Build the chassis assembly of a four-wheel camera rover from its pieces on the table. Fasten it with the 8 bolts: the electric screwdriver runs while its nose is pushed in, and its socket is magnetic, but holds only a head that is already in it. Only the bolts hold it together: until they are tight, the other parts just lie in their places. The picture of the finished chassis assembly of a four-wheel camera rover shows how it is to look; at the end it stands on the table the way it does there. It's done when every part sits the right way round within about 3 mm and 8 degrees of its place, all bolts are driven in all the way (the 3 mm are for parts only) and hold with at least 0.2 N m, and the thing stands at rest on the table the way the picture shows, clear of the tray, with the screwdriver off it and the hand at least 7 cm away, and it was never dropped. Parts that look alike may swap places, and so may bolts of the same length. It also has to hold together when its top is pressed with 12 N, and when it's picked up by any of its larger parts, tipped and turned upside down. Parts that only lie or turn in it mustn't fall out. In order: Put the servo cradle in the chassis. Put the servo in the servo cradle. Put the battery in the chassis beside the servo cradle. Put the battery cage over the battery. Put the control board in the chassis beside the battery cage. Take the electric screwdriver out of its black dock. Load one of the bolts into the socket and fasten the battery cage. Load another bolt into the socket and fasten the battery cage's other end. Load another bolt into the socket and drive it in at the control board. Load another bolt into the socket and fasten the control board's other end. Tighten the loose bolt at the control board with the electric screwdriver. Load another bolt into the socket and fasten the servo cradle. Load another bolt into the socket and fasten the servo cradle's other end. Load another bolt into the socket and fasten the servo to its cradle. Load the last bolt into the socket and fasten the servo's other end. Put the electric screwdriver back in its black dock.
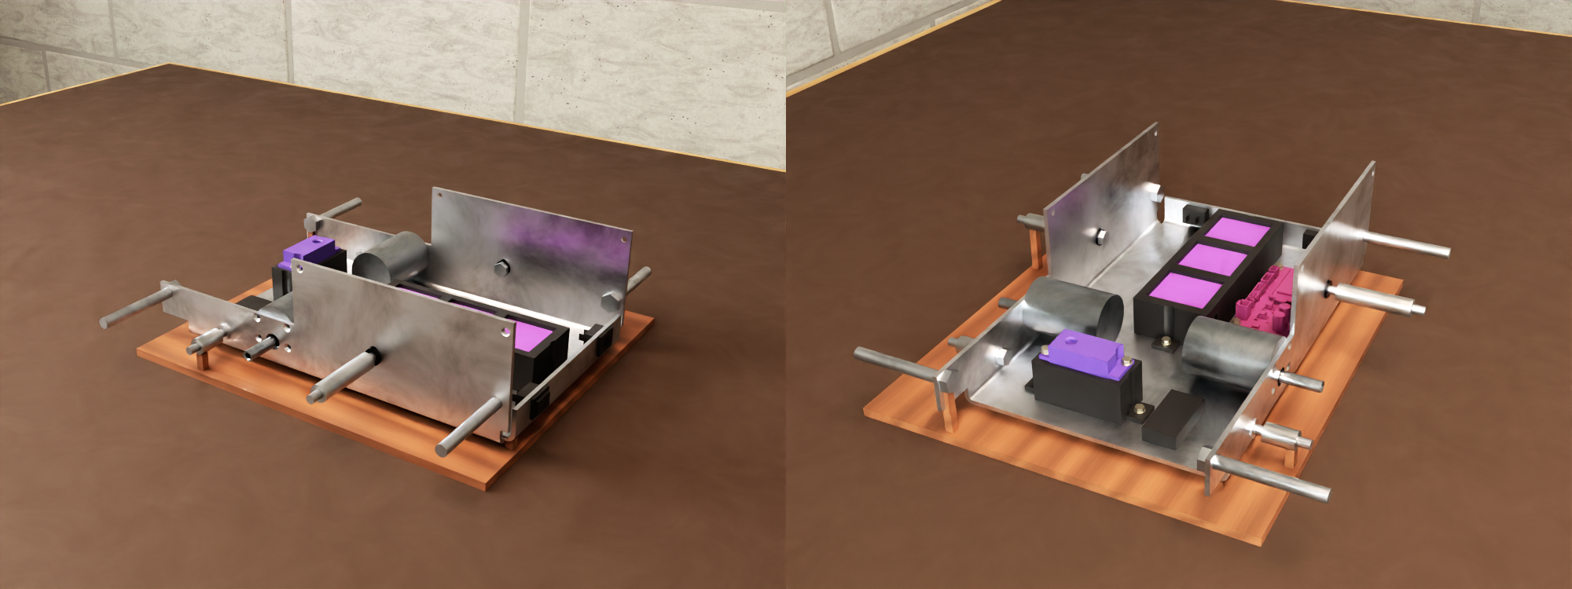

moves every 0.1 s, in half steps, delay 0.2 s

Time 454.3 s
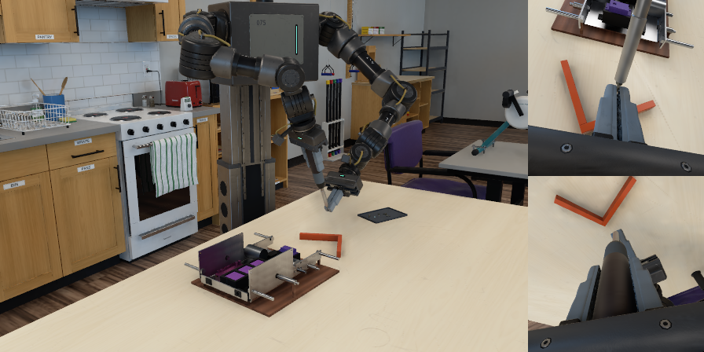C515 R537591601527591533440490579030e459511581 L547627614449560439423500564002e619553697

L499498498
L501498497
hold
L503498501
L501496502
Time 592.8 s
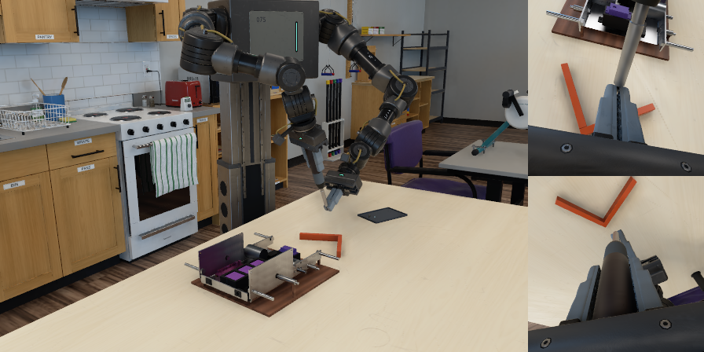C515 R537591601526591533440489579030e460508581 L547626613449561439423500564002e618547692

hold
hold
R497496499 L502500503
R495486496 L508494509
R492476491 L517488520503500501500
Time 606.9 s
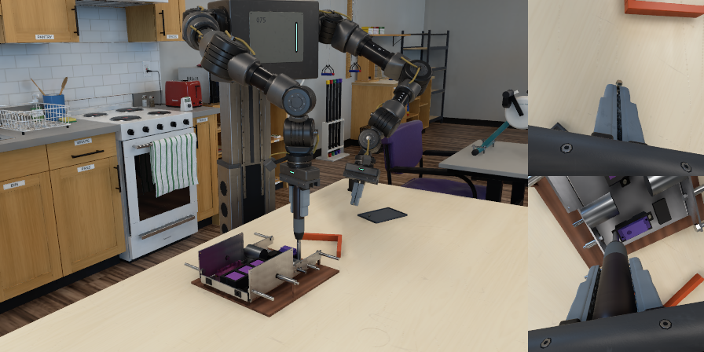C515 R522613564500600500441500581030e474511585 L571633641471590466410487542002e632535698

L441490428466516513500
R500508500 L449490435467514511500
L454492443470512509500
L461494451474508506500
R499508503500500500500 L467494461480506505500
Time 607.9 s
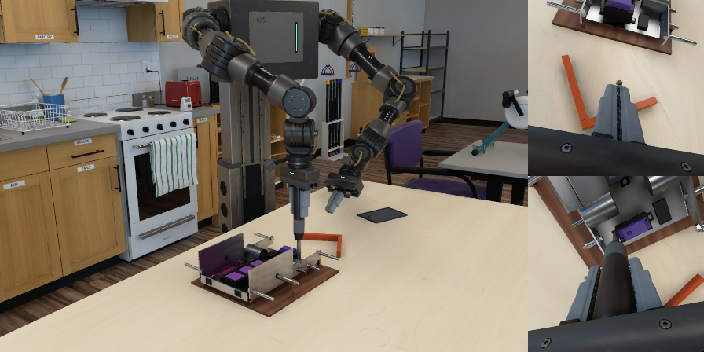C515 R522613564500600500441500581030e475512585 L548628614449561439423500564002e619548693

hold
hold
hold
R498508501
hold
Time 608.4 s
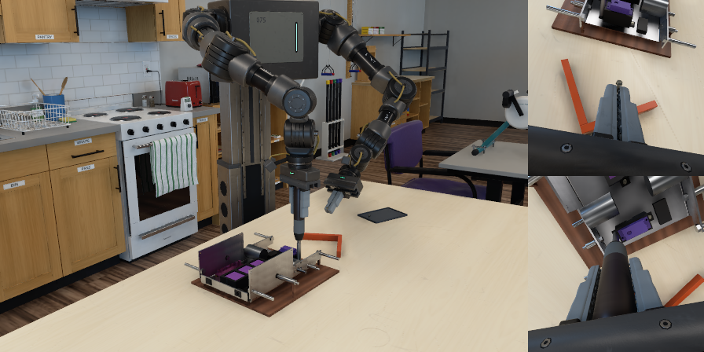C515 R522613564500600500441500581030e475512586 L547628613449560439423500564002e618549693

hold
R498508501
hold
R498508501
hold
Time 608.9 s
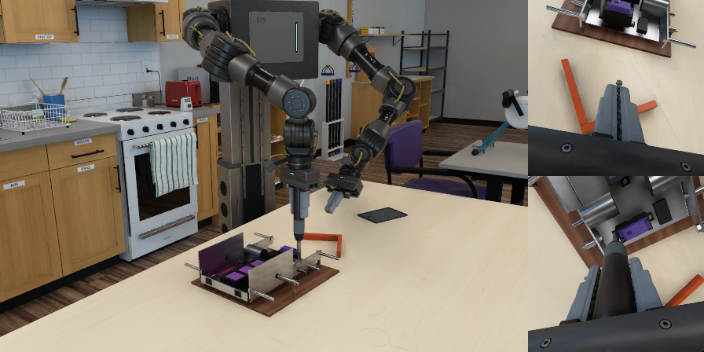C515 R522614564500600500441500581030e475512585 L547628613449560439423500564002e618549693

R498508501
R498508501
hold
R498508501
hold
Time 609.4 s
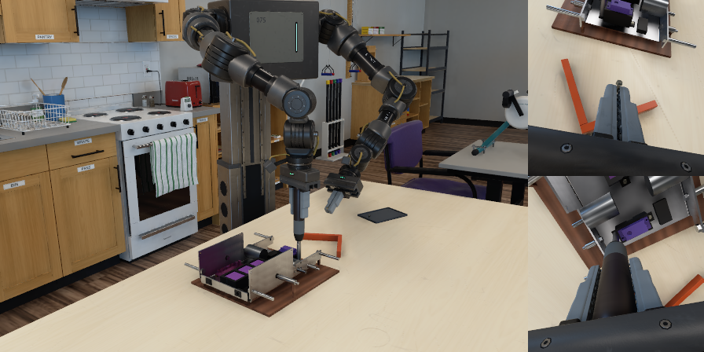C515 R522614564500600500441500581030e475512586 L547628613449560439423500564002e618549693

hold
hold
hold
hold
hold
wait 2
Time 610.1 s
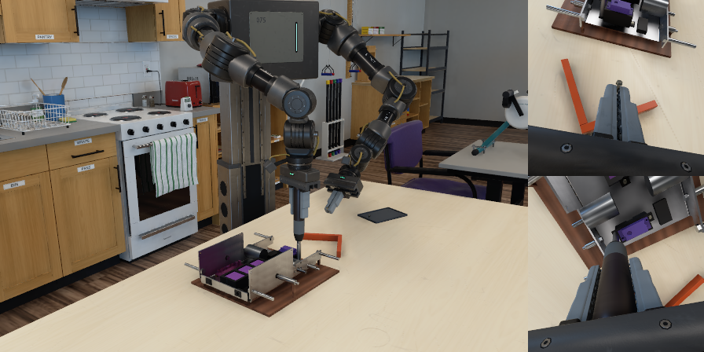C515 R522614564500600500441500581030e475512586 L547628613449560439423500564002e618549693

hold
hold
hold
hold
hold
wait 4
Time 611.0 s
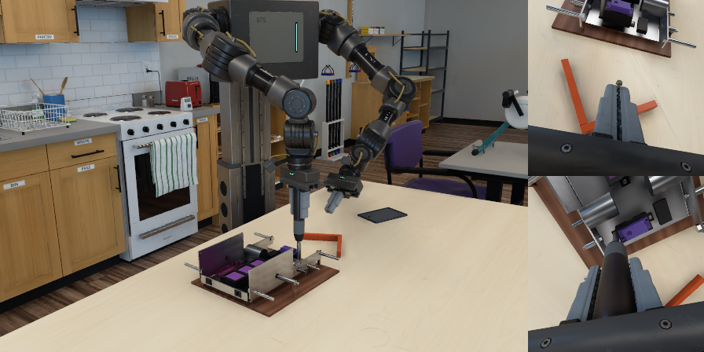C515 R522614564500600500441500581030e475512586 L547628613449560439423500564002e618549693

hold
hold
hold
hold
hold
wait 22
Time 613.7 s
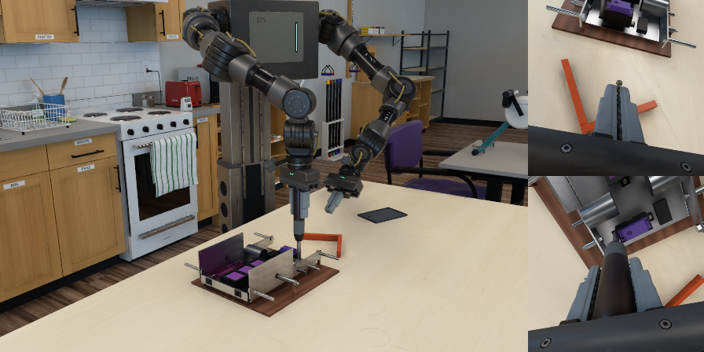C515 R522614564500600500441500581030e475512586 L547628613449560439423500564002e618549693

hold
hold
hold
hold
hold
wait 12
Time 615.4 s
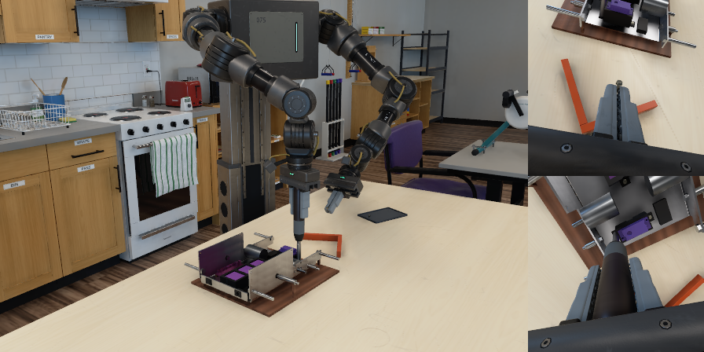C515 R522614564500600500441500581030e475512586 L547628613449560439423500564002e618549693

R500502500
R500490500
R500472500
R500450500e486462488
R500422500
R498410504
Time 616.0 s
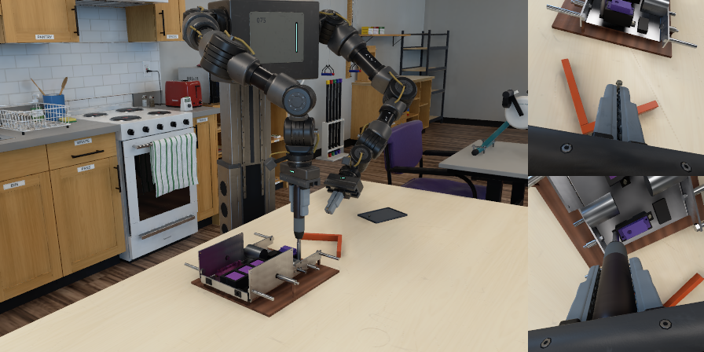C515 R522611564500600500441500581030e474511585 L547628613449560439423500564002e618549693

R500406507502500499500
R504412514505500497500
R510432529510500494500
R519456547514500489500e475478494
R523480561518500487500 Le500496496
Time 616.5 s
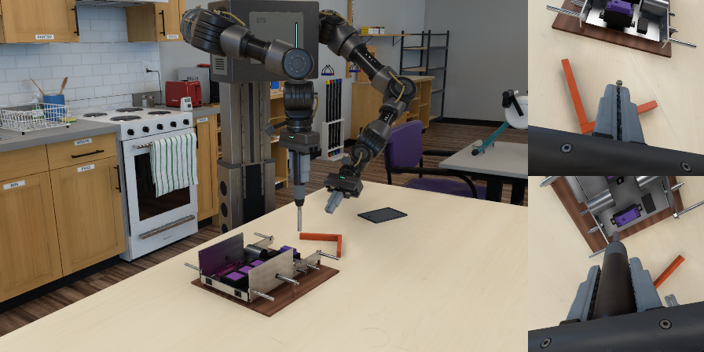C515 R523588566502600502441499581030e468496581 L547628613449560439423500564002e618549693

R524494567520500486500
R526500566519500484500
R521508567519500484500
R524504563519500484500
R523504561518500487500
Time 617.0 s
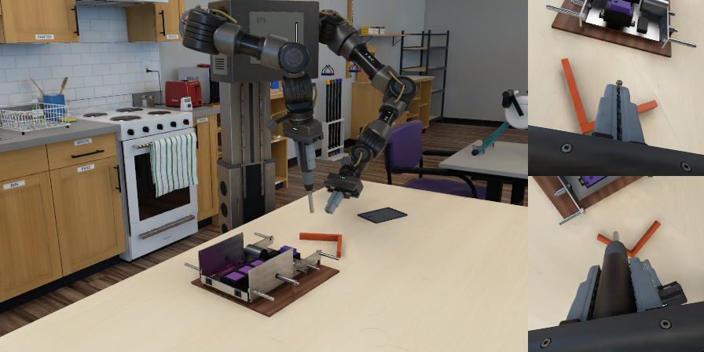C515 R529585583514597518441494580030e463496580 L547628613449560439423500564002e618548693

R521504555516500488500
R519508547513500490500
R515512537509500492500
R513516530506500494500
R510518520505500497500
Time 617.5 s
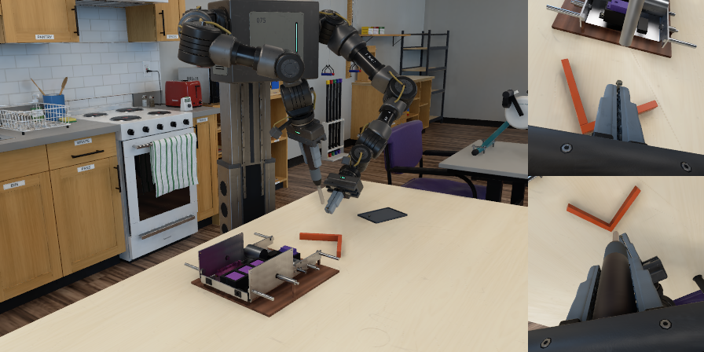C515 R535587597525592531440489579030e459503580 L547628613449560439423500564002e618548693

R507516512
R503510505
hold
R500498500499500498500
hold
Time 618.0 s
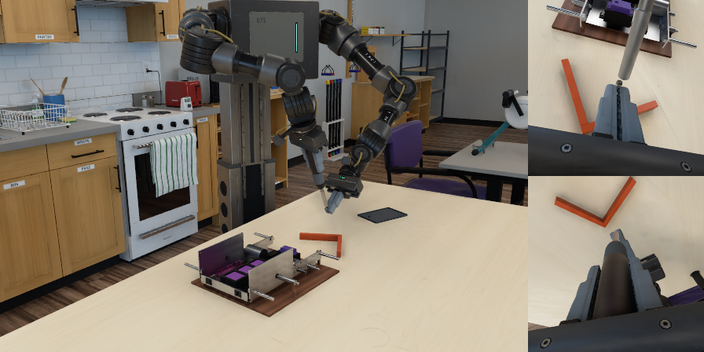C515 R537591600526590534440488579030e460507581 L547628613449560439423500564002e618548693

hold
hold
hold
hold
hold
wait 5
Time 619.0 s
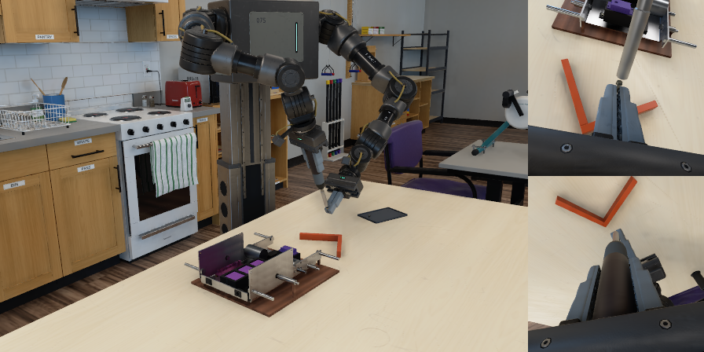C515 R537591600527590533439489579030e460508581 L547628613449560439423500564002e618548693

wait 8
L498496501
L497492499
L497490495
L498492497
L497494499
L497496499
hold
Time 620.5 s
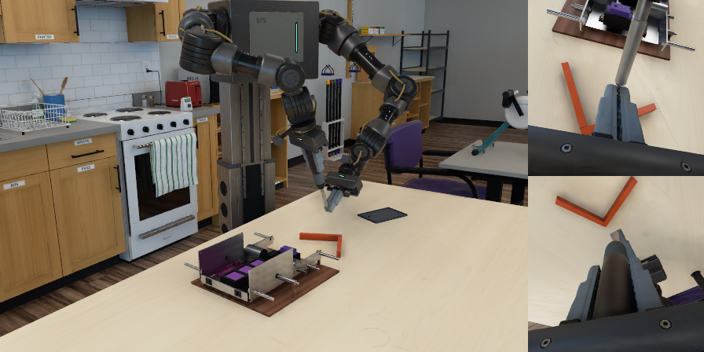C515 R537591600527590533439489579030e460508581 L547627613449561439423500564002e618548692

L499498498
L501498497
L502498499
L501496502
L500496504
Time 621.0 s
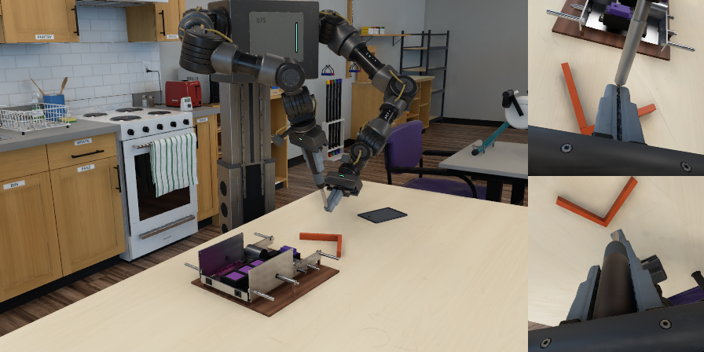C515 R537591600527591533440489579030e460507581 L547626612449561439423500564002e618547692

L498496504
hold
L496498500
L497496499
R501500502498492497500 L499496498
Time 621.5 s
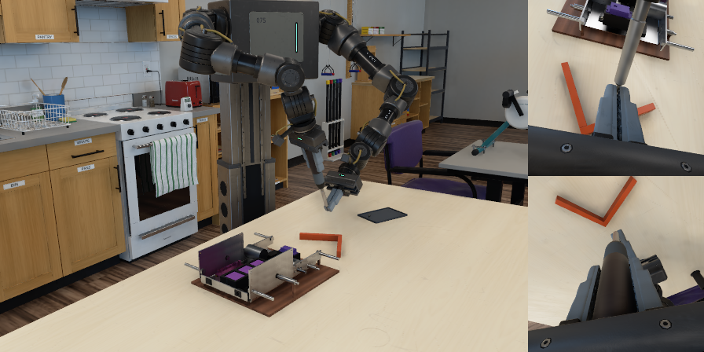C515 R537591600527590533439489579030e460507581 L547626613449561439423500564002e619547692

R501502502490466487500
R499502503482440478500
R500500504477420469500
R499500503473412467500
R500500504475412466500 L499496498
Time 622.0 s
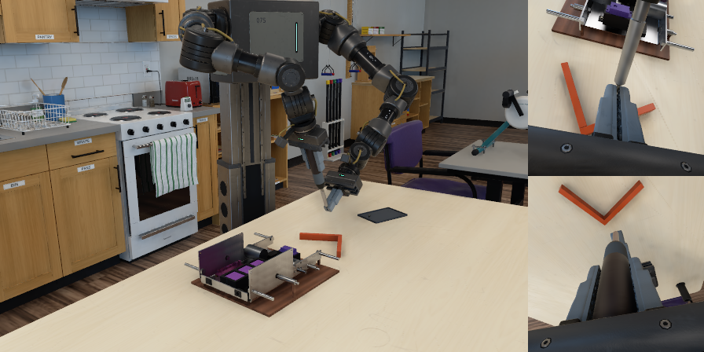C515 R537591600526590533422500563030e460506581 L547626613449561439423500564002e619547692

R499500503477418469500e508478498 L500498500
R499498503481432476500
R499500503488454484500
R499500503497486495500 L500498500
R501500502504508502500 L500496500
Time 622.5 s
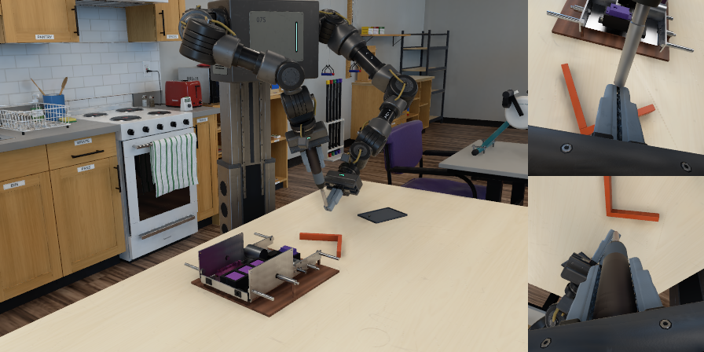C515 R537591601527591533405531491030e461501580 L547626612449561439423500564001e618547692

hold
hold
hold
hold
hold
hold
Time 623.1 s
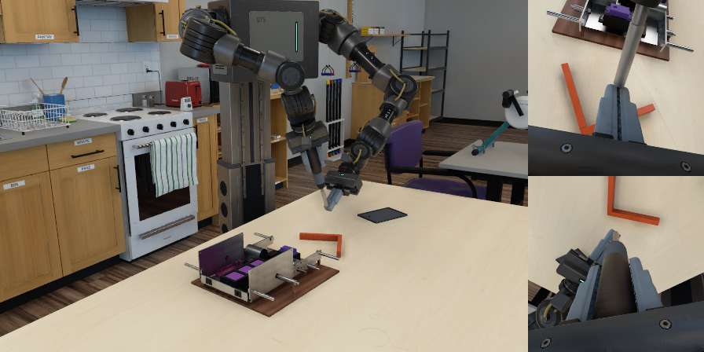C515 R537591601527591533406532488030e462501580 L547626613449561439423500564001e618547692

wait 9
L500498500498500501514
L500500500498500501509
L500500500
R500498500
hold
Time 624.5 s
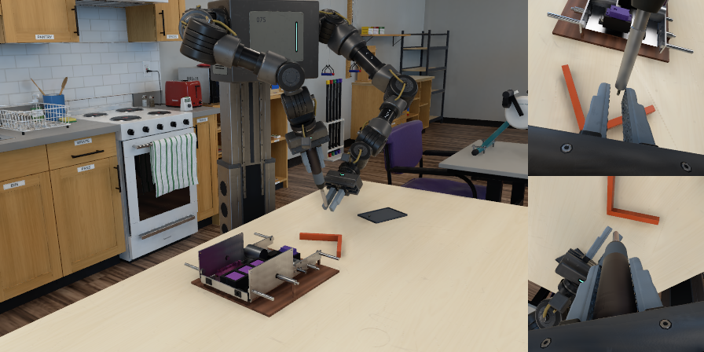C515 R537591601526591533406532488030e462501580 L547626612449560438423500564015e618547692

L501500502500500500497
hold
R496490498 L506496506
R493478492 L513490513503498501495
R485470479498500504500 L518490522510492506500
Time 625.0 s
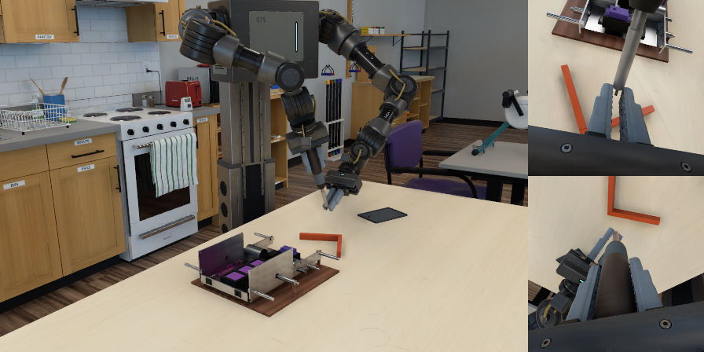C515 R537591601527590533406532488030e461501580 L547625612449560438423500564009e618547692

R477468462492500510500 L519496528517482513508
R478472452486500511500 L521502527526474520500
R478480443482500513500 L522508529532468523500
R474488436481500516500 L524508528535464523500
R470492434480500517500 L522506529534462526500
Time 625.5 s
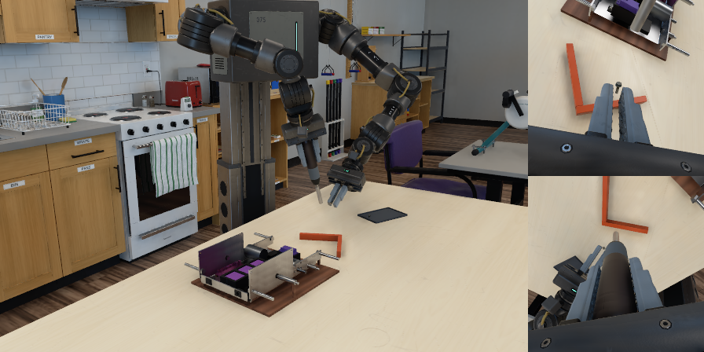C515 R532585592521594527404526486030e460495580 L552624618451564441415482550010e623546697

R470496434480500517500 L525506530534460526500
R472498438480500517500e524474505 L523506531535458523500
R474510441479500515500 L525508530535458523500e512502521
R477524446480500514500 L523508531533458524500
R483540459487500510500 L523506531532456523500
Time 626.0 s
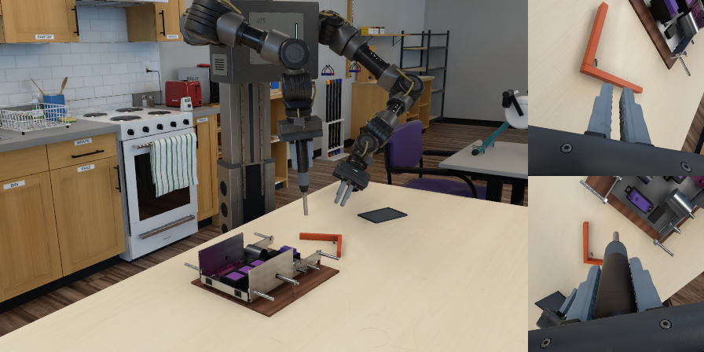C515 R524584575507599509402508483030e465488580 L558627626457572446412453506010e627547704

R488558477492500507500 L522512533533456520500
R494558490 L523508531531454521500
R496550498 L522508529529454522500
R498536501 L525508530530454519500
R501524502 L524508532530452519500
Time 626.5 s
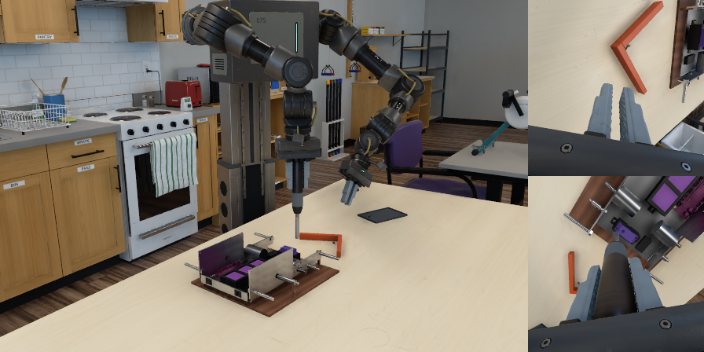C515 R521597567500600501402500483030e471493582 L564629634463579451431441457010e629548711

R501512502 L524508532527452519500
L526508531526452517500
L524508532528450516500e505498513
L523508531528448516500
R500498500 L525508530525448515500
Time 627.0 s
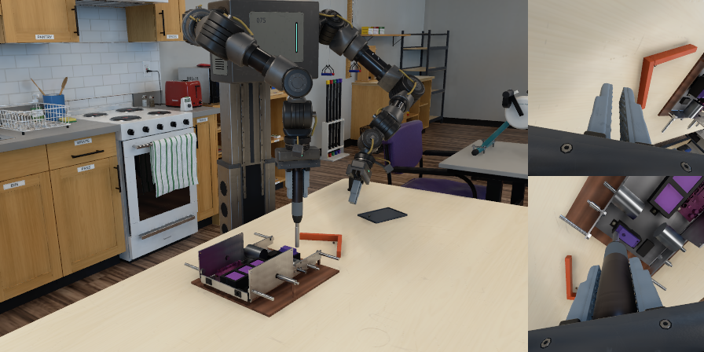C515 R521602567500600500402500483030e472498582 L571631642469585458469449420010e631549717

L525508530523450514500
L525508530524448513500
L526508531523448512500
L524508532522446513500
L524508532521446511500
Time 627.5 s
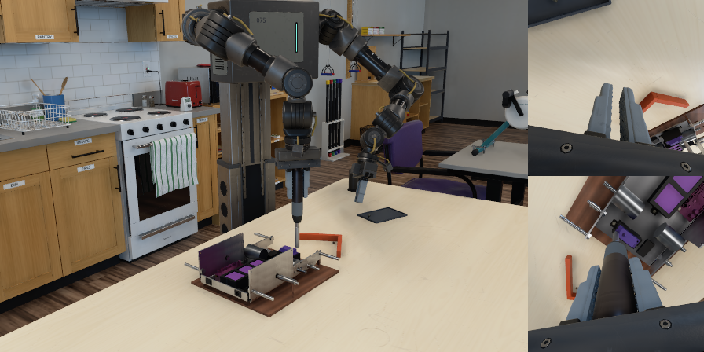C515 R521602567500600500402500483030e472498582 L577633650475590464513466407010e632549721

L523510531520446509500
L523512531520446509500
L523514531520446509500e500502507
L524516528517448506500
L521518523515454505500
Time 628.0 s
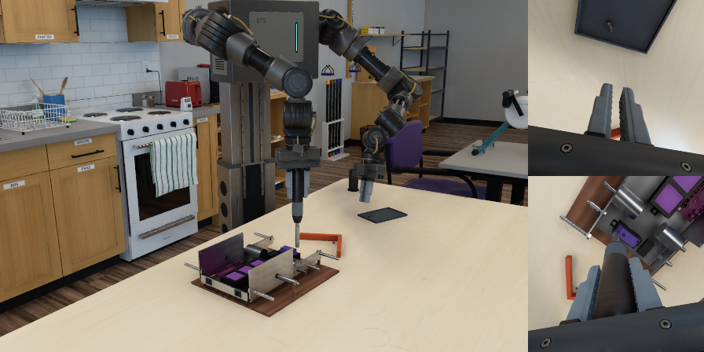C515 R521602567500600500402500483030e472498582 L584636659483594472564489424010e631551727

L518520522512460504500
L513522518508468502500
L506528515505478501500
L501526506504488502500
L502522503
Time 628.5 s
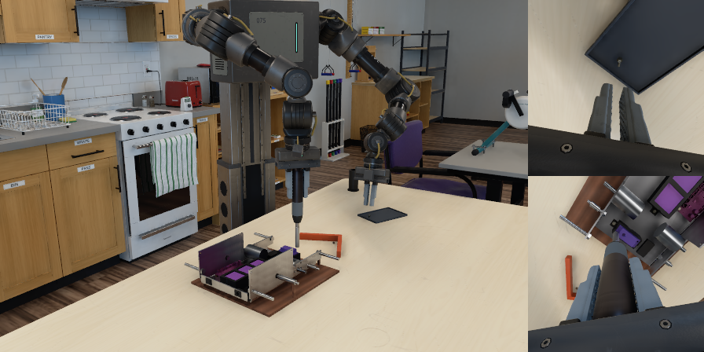C515 R521602567500600500402500483030e472498582 L589641664489597477588499452010e630552729

L500514500
hold
L500500500499500498500
hold
hold
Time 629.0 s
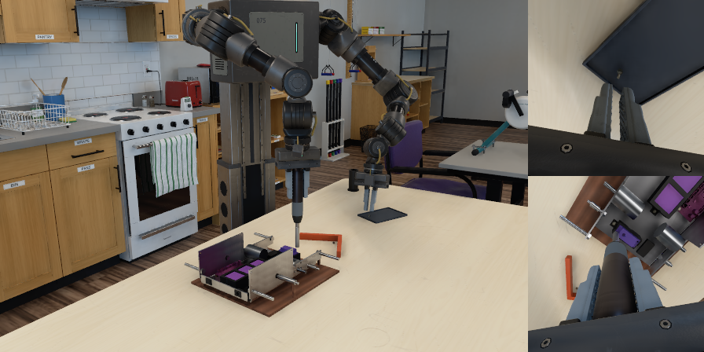C515 R521602567500600501402500483030e472498582 L589646665489597478589500455010e629554730

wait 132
L500504500500498500500
L500512500500496500500
L498518501500496500500
L500518500500496500500
L500516500500496500500
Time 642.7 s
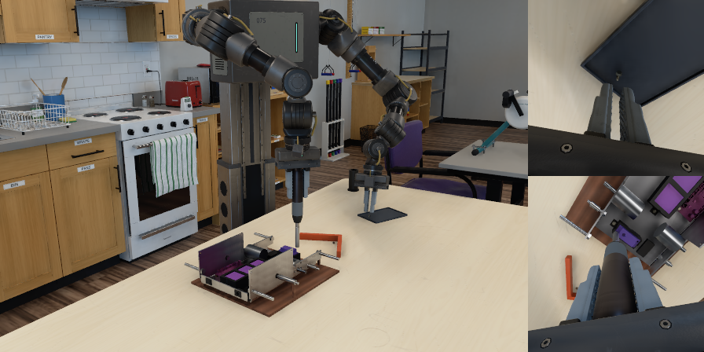C515 R521602567500600500402500483030e472498582 L589647665490597478590500457010e628555730

L501516502
L498512501
L498508501
L500506500
hold
